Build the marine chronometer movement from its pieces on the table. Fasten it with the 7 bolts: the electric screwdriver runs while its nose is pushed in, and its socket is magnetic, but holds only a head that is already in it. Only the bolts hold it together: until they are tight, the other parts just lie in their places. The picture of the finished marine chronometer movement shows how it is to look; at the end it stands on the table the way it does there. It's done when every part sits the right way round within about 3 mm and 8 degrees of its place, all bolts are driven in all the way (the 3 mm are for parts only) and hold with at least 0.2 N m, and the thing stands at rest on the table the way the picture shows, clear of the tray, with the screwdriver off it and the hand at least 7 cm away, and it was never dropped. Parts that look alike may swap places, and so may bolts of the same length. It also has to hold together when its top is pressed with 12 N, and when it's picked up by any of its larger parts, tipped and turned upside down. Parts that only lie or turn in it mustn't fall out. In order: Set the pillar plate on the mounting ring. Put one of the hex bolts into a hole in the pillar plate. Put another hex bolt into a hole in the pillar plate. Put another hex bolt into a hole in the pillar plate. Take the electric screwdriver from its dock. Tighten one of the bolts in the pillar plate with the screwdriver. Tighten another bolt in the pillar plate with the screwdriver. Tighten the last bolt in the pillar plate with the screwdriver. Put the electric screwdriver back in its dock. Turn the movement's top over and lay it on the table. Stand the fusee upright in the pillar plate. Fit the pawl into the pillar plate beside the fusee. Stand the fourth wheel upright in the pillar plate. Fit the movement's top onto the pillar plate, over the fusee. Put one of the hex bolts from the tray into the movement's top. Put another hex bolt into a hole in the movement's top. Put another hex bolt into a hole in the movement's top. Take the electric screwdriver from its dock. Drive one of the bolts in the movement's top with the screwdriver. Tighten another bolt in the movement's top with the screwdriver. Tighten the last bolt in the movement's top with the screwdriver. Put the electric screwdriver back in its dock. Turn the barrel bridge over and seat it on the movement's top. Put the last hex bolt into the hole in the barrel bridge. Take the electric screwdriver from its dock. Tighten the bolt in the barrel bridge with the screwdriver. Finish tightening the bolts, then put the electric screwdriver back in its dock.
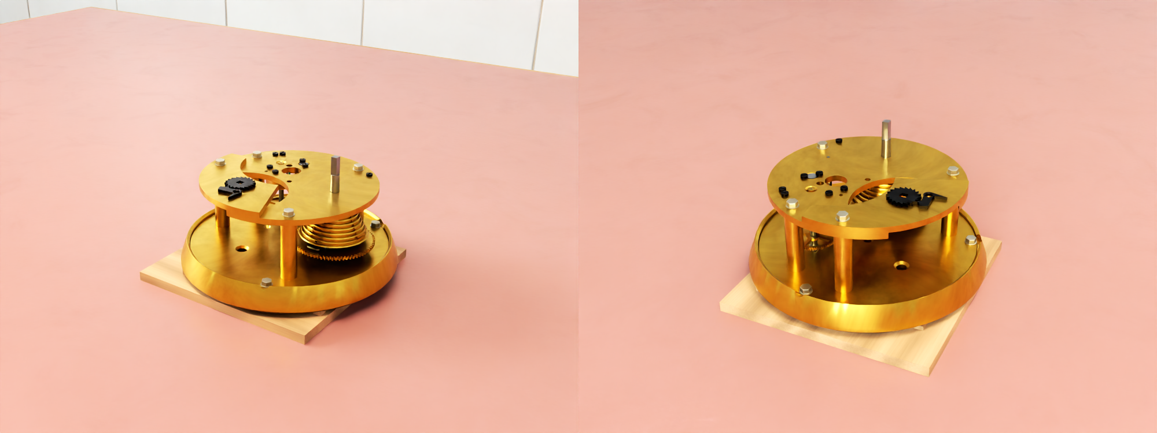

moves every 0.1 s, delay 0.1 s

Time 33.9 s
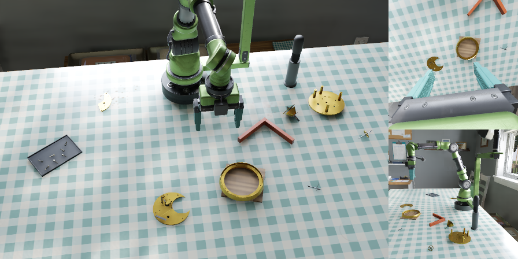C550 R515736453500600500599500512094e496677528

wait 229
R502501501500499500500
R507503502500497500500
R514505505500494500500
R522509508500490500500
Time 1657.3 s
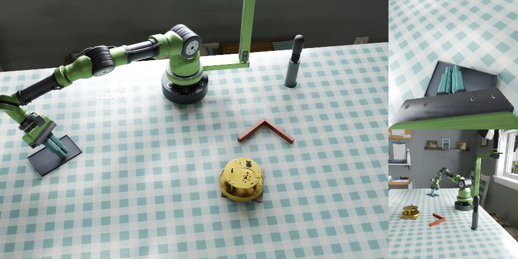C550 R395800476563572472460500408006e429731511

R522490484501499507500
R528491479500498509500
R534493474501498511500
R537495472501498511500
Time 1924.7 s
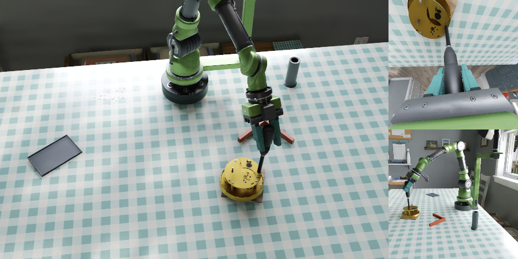C550 R550751446523582447592500540039e502675539

R500502500
R500501500
R500500500
R500500500
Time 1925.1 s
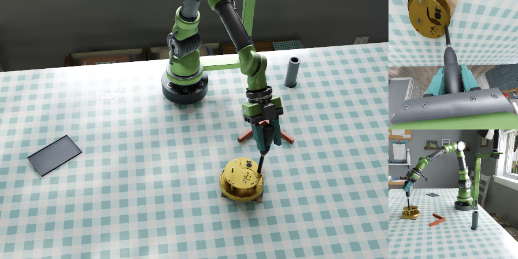C550 R550751446523582447592500540039e502675539

hold
hold
hold
R500502500
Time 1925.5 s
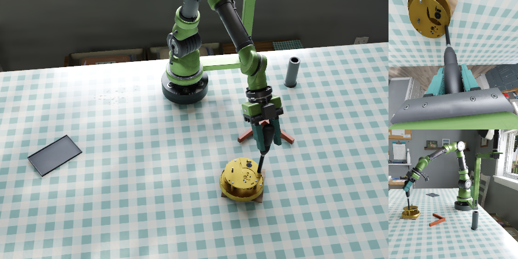C550 R550751446523582447592500539039e502675539

R499503500
R499505500
hold
R500504500
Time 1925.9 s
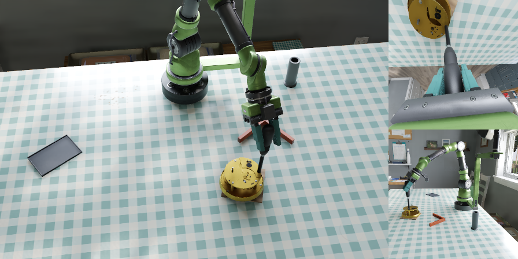C550 R550751446523582447592500540039e502675539

hold
hold
R500504500
hold
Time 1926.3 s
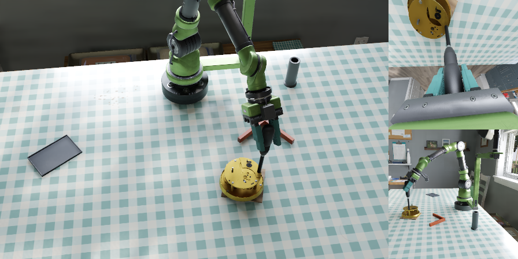C550 R550751446523582447592500540039e502675539

hold
hold
hold
hold
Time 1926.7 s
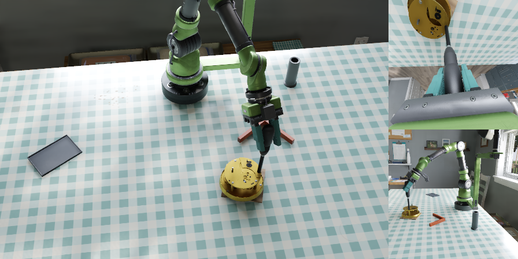C550 R550751446523582447592500540039e502675539

hold
hold
hold
hold
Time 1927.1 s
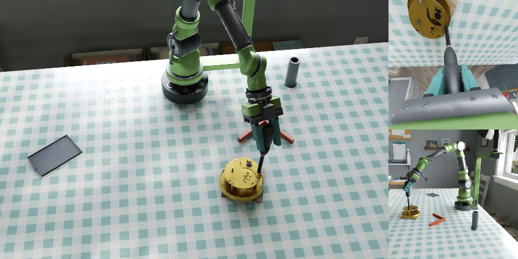C550 R550751446523582447592500539039e502675539

hold
hold
hold
hold
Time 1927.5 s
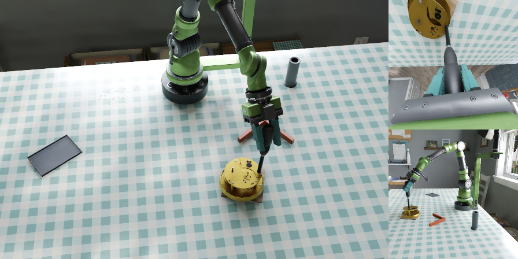C550 R550751446523582447592500539039e502675539

hold
hold
hold
hold
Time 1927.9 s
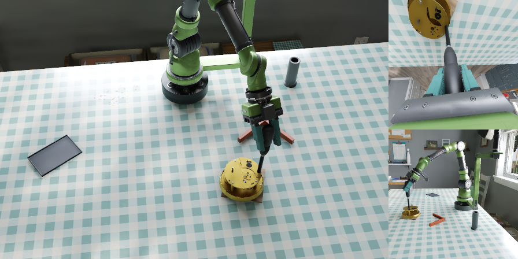C550 R550751446523582447592500539039e502675539

hold
hold
hold
hold
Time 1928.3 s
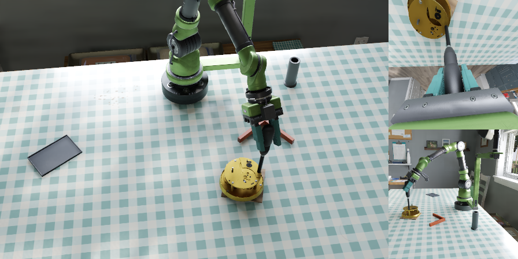C550 R550751446523582447592500539039e502675539

hold
hold
hold
hold
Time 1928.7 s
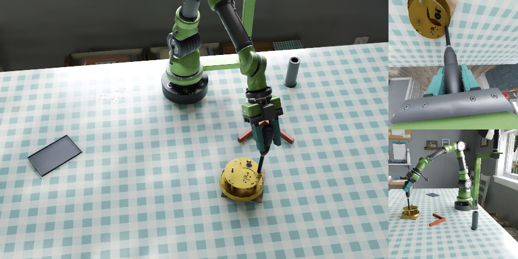C550 R550751446523582447592500539039e502675539

hold
hold
hold
hold
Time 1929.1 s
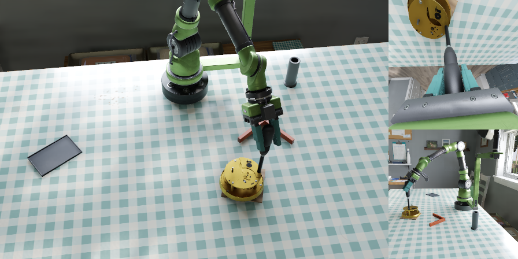C550 R550751446523582447592500539039e502675539

hold
hold
hold
hold
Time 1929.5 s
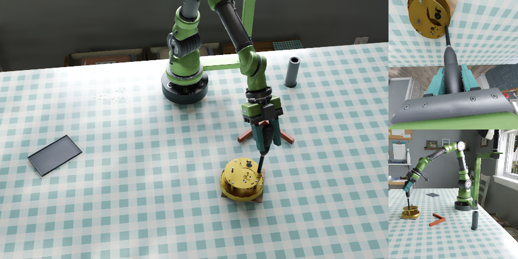C550 R550751446523582447592500539039e502675539

hold
hold
hold
hold
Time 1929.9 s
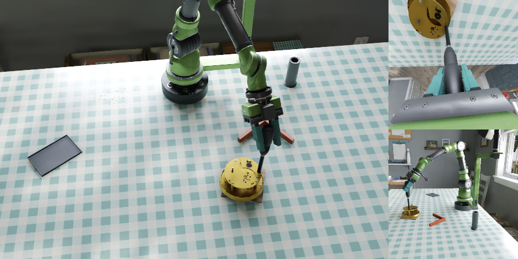C550 R550751446523582447592500539039e502675539

hold
hold
hold
hold
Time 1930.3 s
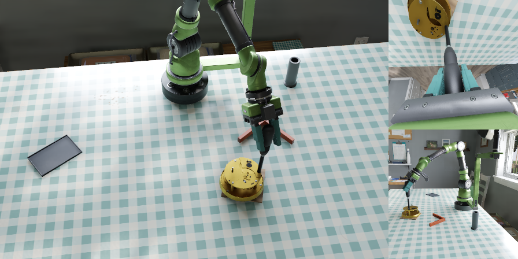C550 R550751446523582447592500539039e502675539

hold
hold
hold
hold
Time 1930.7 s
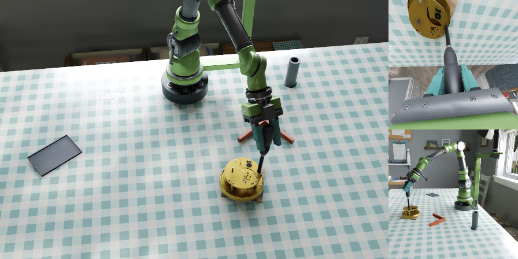C550 R550751446523582447592500539039e502675539

hold
hold
hold
hold
